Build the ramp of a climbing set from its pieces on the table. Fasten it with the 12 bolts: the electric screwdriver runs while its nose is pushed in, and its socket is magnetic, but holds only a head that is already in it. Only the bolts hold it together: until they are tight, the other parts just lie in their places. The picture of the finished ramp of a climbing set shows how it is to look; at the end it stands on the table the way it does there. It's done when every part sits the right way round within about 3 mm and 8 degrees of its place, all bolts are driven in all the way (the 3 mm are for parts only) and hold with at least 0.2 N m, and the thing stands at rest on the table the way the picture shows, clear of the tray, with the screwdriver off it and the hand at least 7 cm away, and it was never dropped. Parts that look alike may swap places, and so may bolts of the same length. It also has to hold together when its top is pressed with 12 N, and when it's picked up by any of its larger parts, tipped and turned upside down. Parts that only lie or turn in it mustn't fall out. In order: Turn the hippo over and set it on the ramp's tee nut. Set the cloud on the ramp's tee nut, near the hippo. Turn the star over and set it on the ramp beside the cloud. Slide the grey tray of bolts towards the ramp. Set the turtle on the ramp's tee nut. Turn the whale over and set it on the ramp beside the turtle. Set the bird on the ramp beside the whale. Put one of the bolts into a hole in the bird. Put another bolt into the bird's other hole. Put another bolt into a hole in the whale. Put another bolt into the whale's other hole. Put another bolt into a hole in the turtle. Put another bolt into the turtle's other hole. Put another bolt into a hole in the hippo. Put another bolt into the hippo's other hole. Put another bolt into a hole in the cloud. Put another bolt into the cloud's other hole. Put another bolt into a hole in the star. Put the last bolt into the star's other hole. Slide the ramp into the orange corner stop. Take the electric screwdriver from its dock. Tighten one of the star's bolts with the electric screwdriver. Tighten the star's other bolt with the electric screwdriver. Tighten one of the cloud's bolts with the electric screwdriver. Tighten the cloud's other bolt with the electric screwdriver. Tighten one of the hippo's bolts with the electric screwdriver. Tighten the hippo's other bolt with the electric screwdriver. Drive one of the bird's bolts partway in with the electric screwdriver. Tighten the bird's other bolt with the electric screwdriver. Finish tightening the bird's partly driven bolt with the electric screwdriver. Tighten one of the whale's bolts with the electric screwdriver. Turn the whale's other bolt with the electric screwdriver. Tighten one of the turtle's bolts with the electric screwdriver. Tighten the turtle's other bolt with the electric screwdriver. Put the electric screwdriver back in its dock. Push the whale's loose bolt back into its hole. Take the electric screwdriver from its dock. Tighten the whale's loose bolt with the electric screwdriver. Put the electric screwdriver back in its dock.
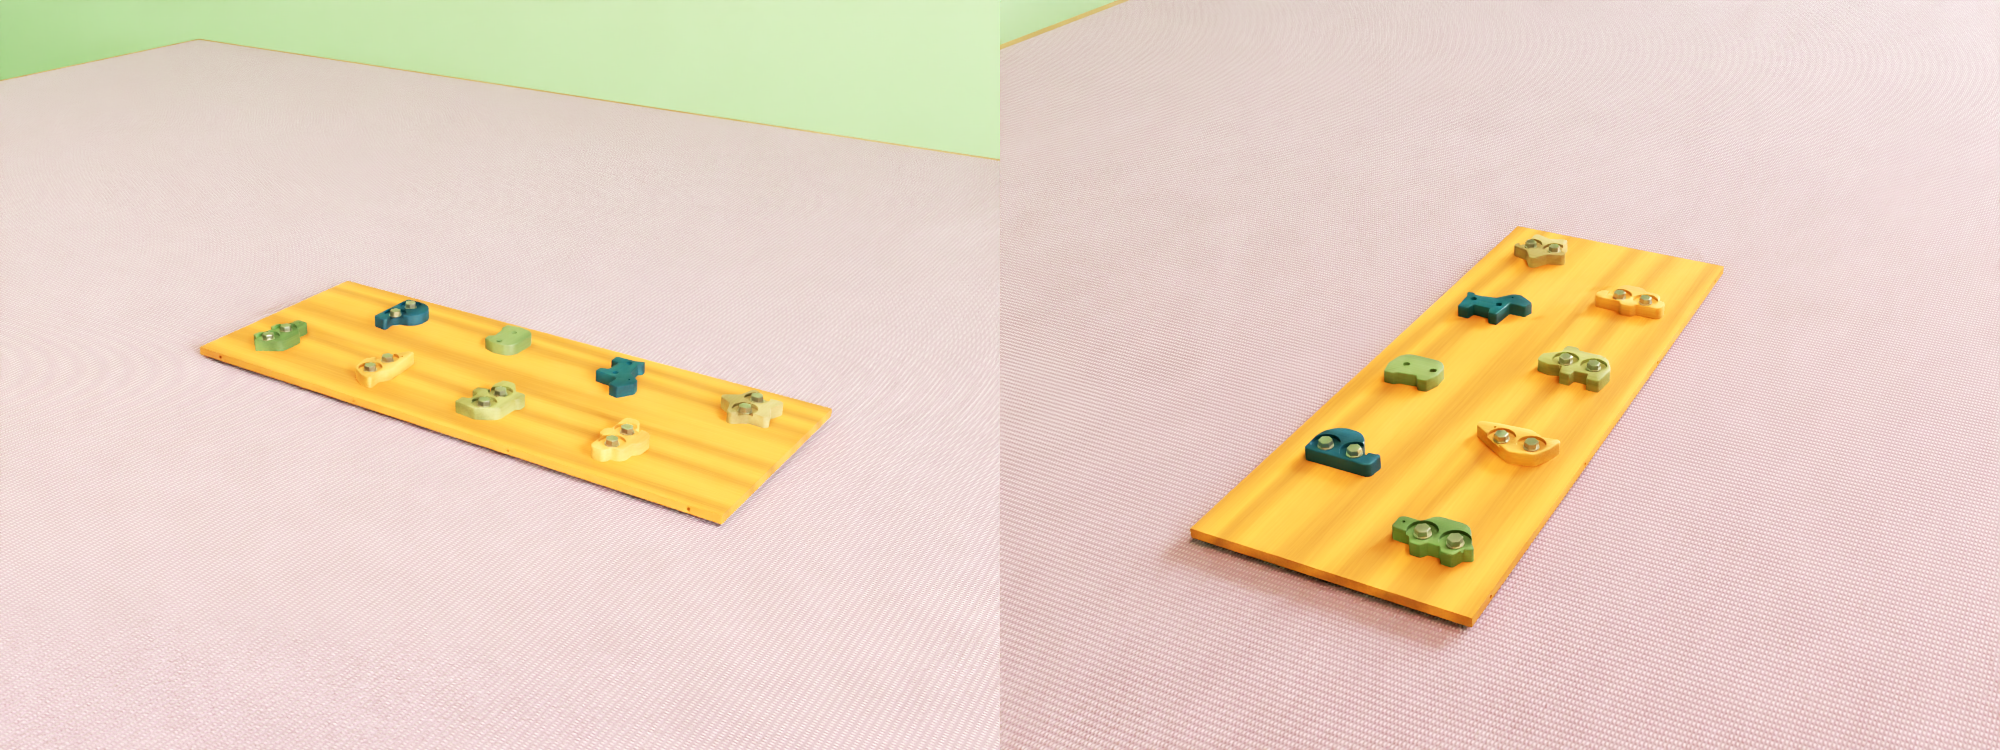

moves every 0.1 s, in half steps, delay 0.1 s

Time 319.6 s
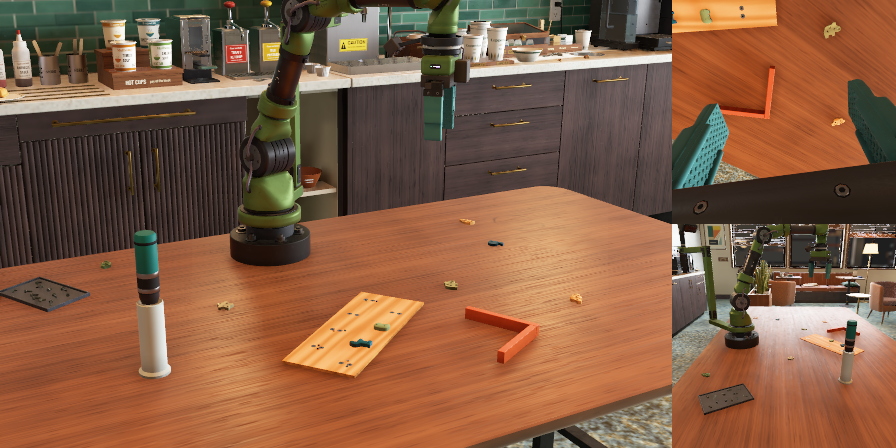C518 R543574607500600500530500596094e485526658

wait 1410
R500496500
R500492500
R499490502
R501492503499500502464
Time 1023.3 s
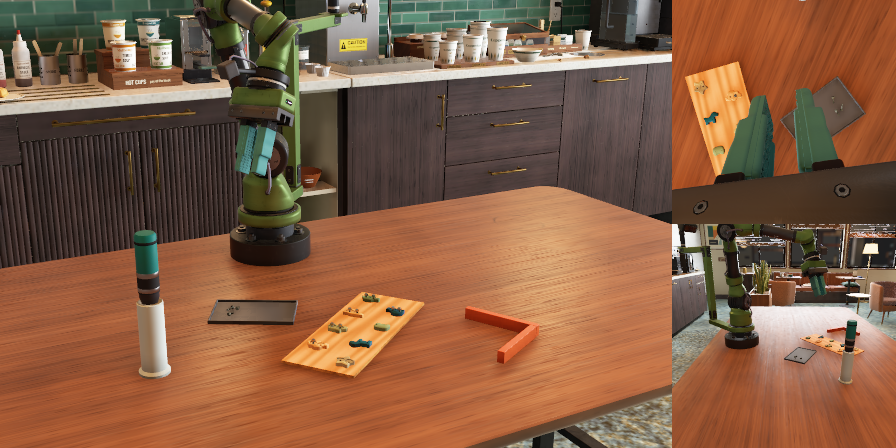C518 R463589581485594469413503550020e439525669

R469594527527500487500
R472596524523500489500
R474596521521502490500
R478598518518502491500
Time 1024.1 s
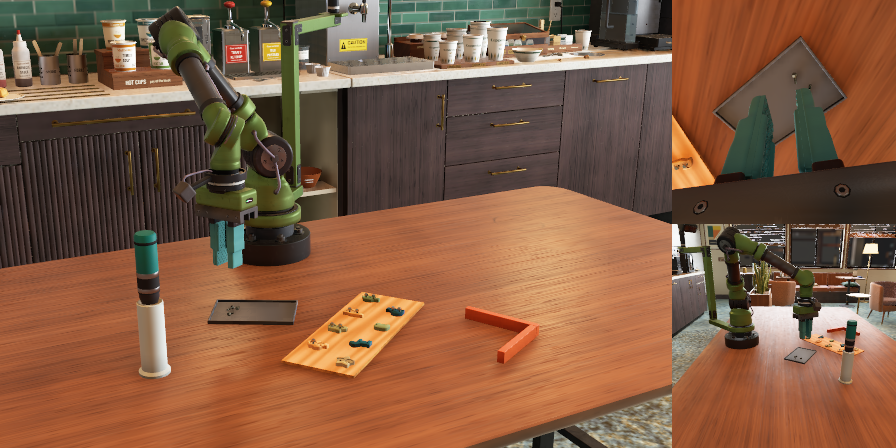C518 R453632590500600499414500551020e422538652

R488564505508500497500
R493548505505500498500
R496530503
R497516501
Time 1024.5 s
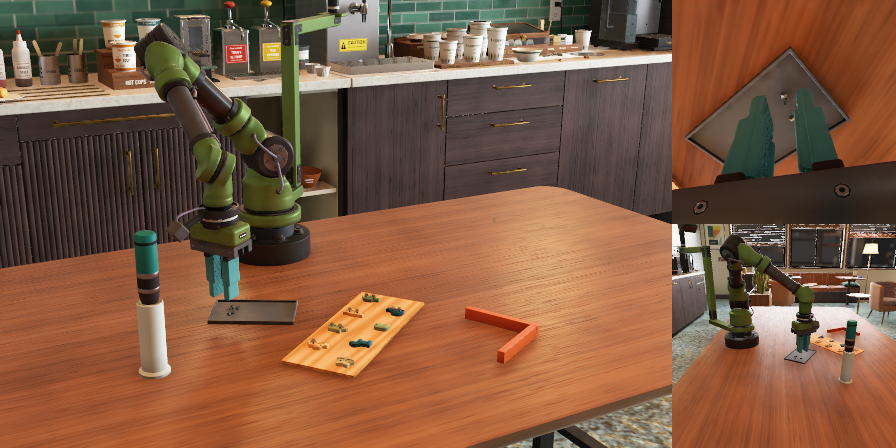C518 R451643591501600503414500552020e418543646

hold
hold
R500500500
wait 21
R500502500500500500490
R502508501
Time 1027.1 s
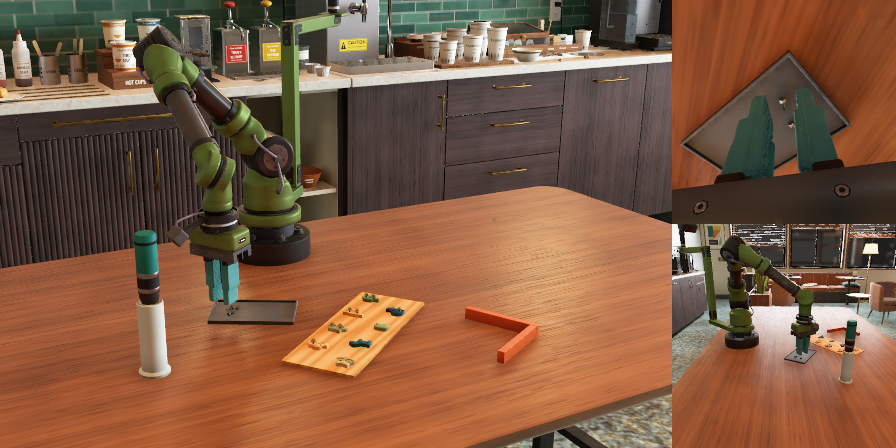C518 R451644591501600503414500552020e418544646

R503514499
R503518499
R503516499500498500500
R502516501
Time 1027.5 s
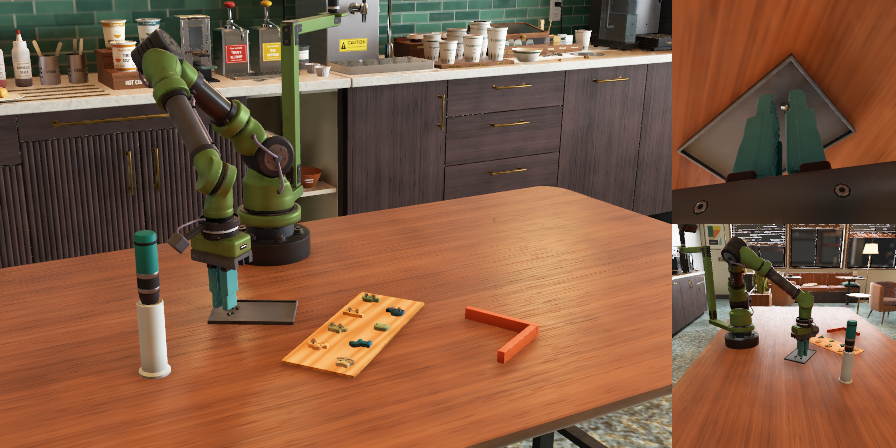C518 R452647591501600503414500551010e417546644

R500514500
R500514500
R500512500
R500510500
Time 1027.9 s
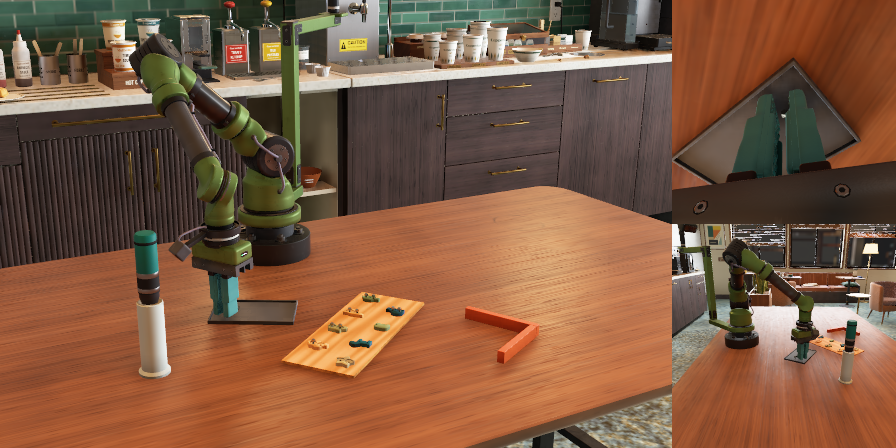C518 R452651591501600503414500551010e417547642

R500508500
R500506500
hold
R500502500
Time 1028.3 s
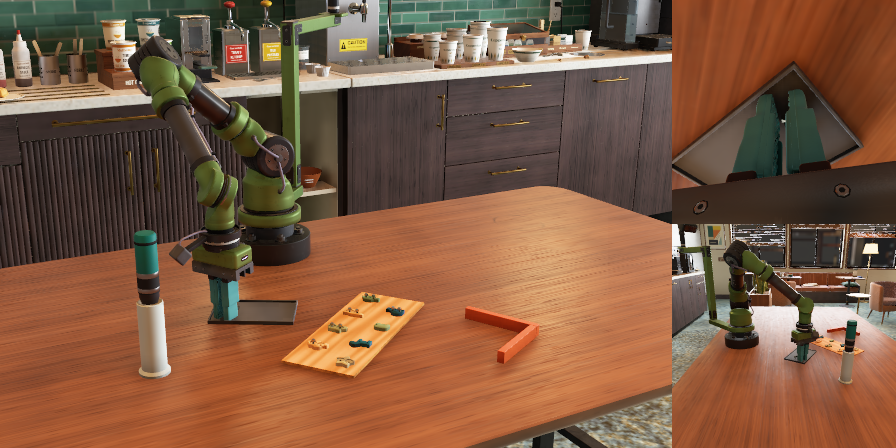C518 R452652591501600503414500551010e417548642

R500502500501500498489
hold
R500502500500500500500
hold
hold
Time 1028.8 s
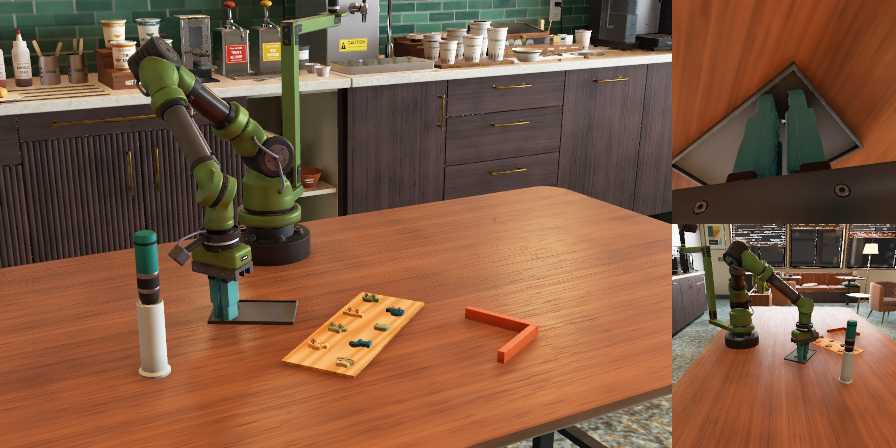C518 R452652591502600503414500551006e416548642

hold
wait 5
Re484514501
hold
hold
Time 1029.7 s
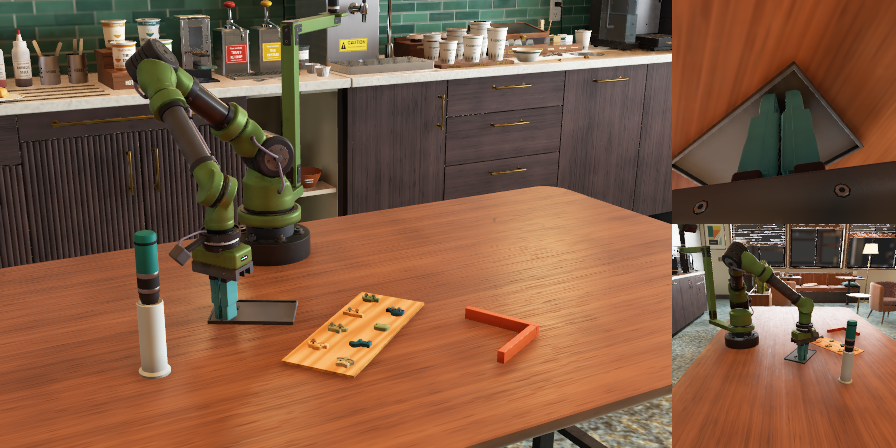C518 R452652591502600503414500551006e414549642

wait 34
R500502500
hold
hold
hold
hold
hold
hold
hold
hold
hold
hold
hold
hold
hold
hold
hold
hold
hold
hold
hold
hold
hold
hold
hold
hold
hold
R500500500
R500496500
R502484501496502498500
R505472503492506498500
R512456504483512498500
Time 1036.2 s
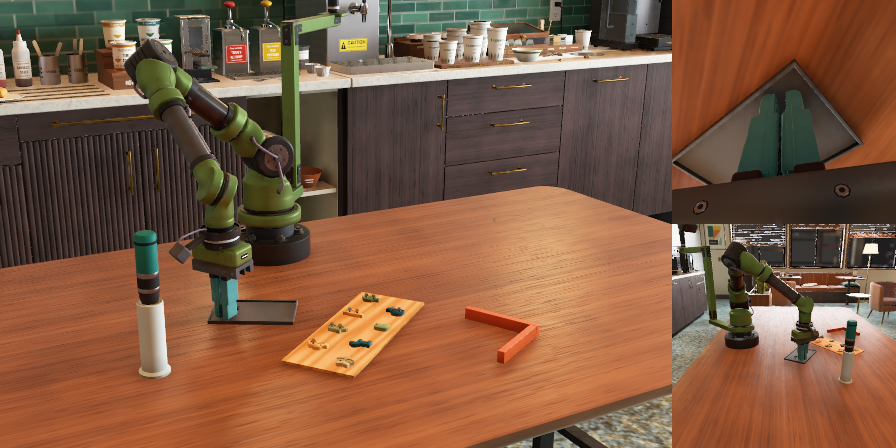C518 R452649591502600501415502552006e415547645

R518438504472518497500
R525422504462526499500
R535414502456534503500
R539416497458540508500
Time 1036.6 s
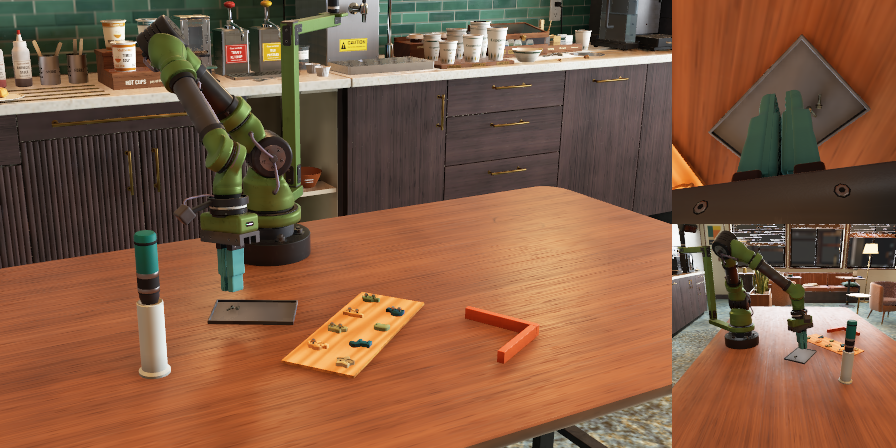C518 R457635592501597477424516563006e424533663

R542424492463542515500
R539442488472538520500
R529464487483528521500
R522476487490522520500e597486499
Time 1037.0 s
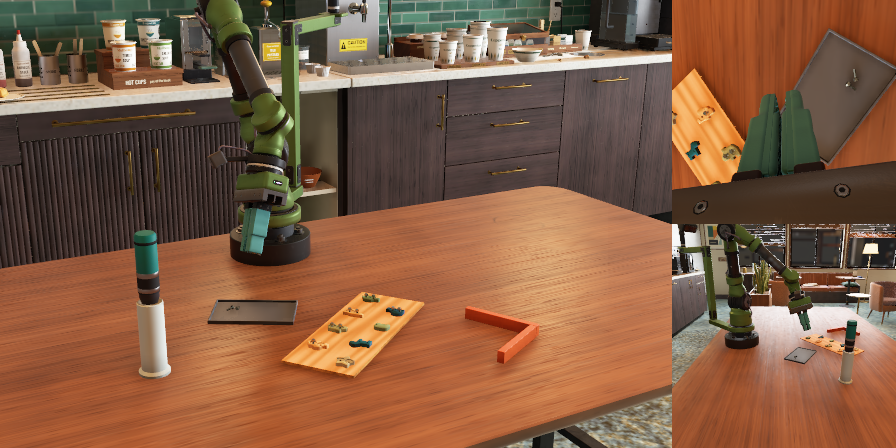C518 R464621590482588457440525576006e446523670

R520478487491520518500
R522476487493520519500e663504527
R526482479495522524500
R528494476499526529500e652542482
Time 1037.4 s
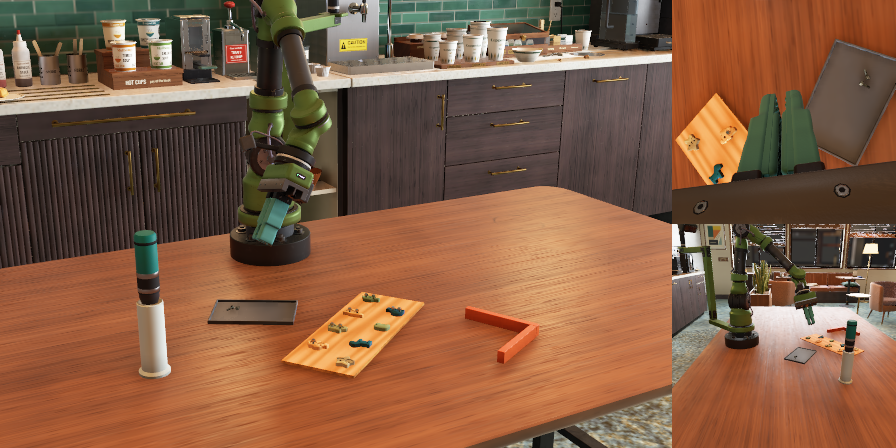C518 R470615587459580456451521585006e484523673

R530498475503528530500
R537508467506534537500e620574434
R542520456511538541500
R543534450513540540500
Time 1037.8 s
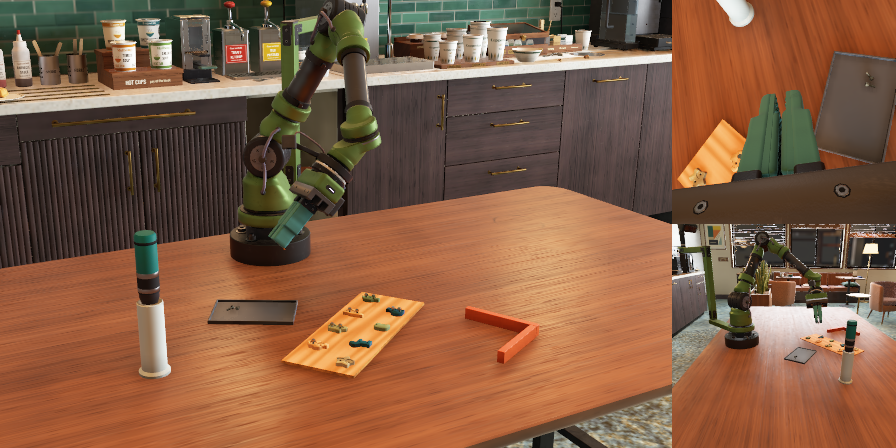C518 R477616580431567472469507595006e511540659

R546544449513540536500
R540552451509538531500
R533556452502532528500
R527554455498526526500
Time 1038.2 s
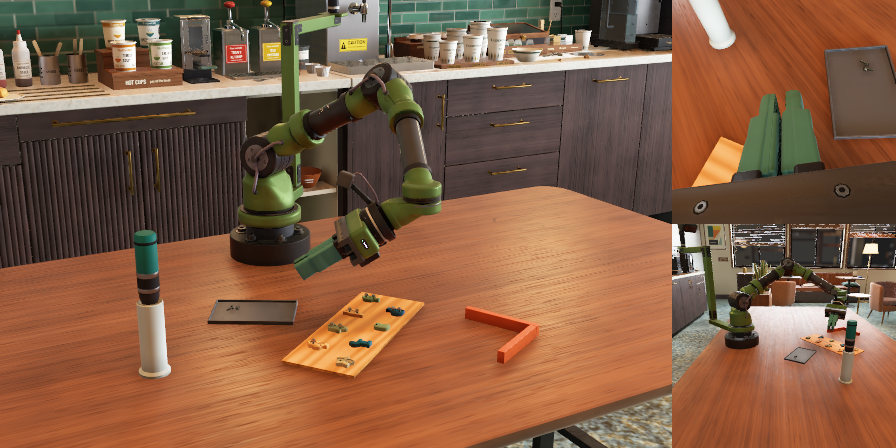C518 R485625570413549499496495600006e523564641

R523548458496520522500
R518542464494514517500
R513538473494510513500
R511530483493506510500
